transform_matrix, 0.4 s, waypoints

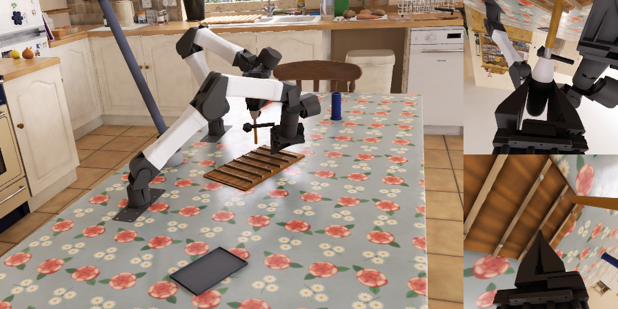R 355 75 792, -22 40 -89, -42 79 46, 0. L 289 102 938, 8 -98 -18, 100 8 0, 36. Camera 767 -1321 1389, -34 86 -38, 94 34 -7
right matrix: -0.881 -0.419 -0.218 0.355 -0.472 0.786 0.399 0.075 0.004 0.455 -0.890 0.792; gripper: 0.000
left matrix: -0.019 0.996 0.083 0.289 0.176 0.085 -0.981 0.102 -0.984 -0.004 -0.177 0.938; gripper: 0.036

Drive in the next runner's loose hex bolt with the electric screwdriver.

right matrix: -0.882 -0.418 -0.218 0.355 -0.472 0.786 0.400 0.075 0.004 0.456 -0.890 0.792
left matrix: -0.018 0.996 0.083 0.289 0.176 0.085 -0.981 0.101 -0.984 -0.003 -0.177 0.935; gripper: 0.026
